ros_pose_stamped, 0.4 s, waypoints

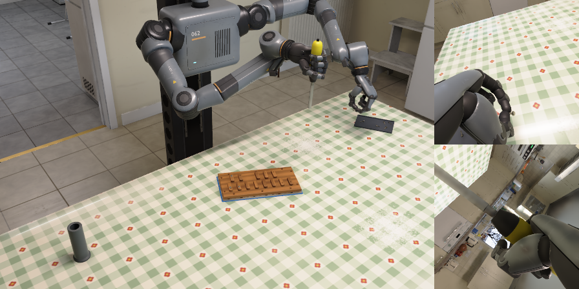R 631 90 383, 93 -36 -4, 36 93 -3, 0, tips 38 58 105, 24 36 71, 6 36 70, -12 32 64. L 541 383 118, -8 -37 -92, -94 -29 20, 0, tips 17 -41 107, 24 -52 108, 6 -44 68, -13 -41 61. Base. Camera 1553 -823 950, -72 43 -55, 52 86 -2
right_pose: {position: {x: 0.6312, y: 0.0903, z: 0.3828}, orientation: {x: 0.123, y: 0.711, z: -0.137, w: 0.678}}
right_gripper: {position: 0.0000}
right_thumb: {thumb_x: 0.0379, thumb_y: 0.0575, thumb_z: 0.1052}
right_index: {index_x: 0.0240, index_y: 0.0364, index_z: 0.0707}
right_middle: {middle_x: 0.0056, middle_y: 0.0356, middle_z: 0.0699}
right_ring: {ring_x: -0.0124, ring_y: 0.0321, ring_z: 0.0640}
left_pose: {position: {x: 0.5412, y: 0.3830, z: 0.1178}, orientation: {x: 0.799, y: -0.570, z: 0.077, w: 0.179}}
left_gripper: {position: 0.0000}
left_thumb: {thumb_x: 0.0175, thumb_y: -0.0408, thumb_z: 0.1066}
left_index: {index_x: 0.0244, index_y: -0.0524, index_z: 0.1081}
left_middle: {middle_x: 0.0056, middle_y: -0.0441, middle_z: 0.0682}
left_ring: {ring_x: -0.0133, ring_y: -0.0412, ring_z: 0.0608}
base: {forward: 0.0000, left: 0.0000, turn_left: 0.000}

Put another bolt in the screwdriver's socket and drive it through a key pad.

right_pose: {position: {x: 0.6309, y: 0.0904, z: 0.3834}, orientation: {x: 0.127, y: 0.711, z: -0.140, w: 0.677}}
right_thumb: {thumb_x: 0.0370, thumb_y: 0.0617, thumb_z: 0.1032}
right_index: {index_x: 0.0240, index_y: 0.0444, index_z: 0.0567}
right_middle: {middle_x: 0.0066, middle_y: 0.0456, middle_z: 0.0573}
right_ring: {ring_x: -0.0124, ring_y: 0.0431, ring_z: 0.0539}
left_pose: {position: {x: 0.5524, y: 0.3091, z: 0.1198}, orientation: {x: 0.729, y: -0.530, z: 0.169, w: 0.398}}
left_thumb: {thumb_x: 0.0185, thumb_y: -0.0428, thumb_z: 0.1056}
left_index: {index_x: 0.0245, index_y: -0.0498, index_z: 0.1058}
left_middle: {middle_x: 0.0056, middle_y: -0.0440, middle_z: 0.0674}
left_ring: {ring_x: -0.0133, ring_y: -0.0412, ring_z: 0.0609}
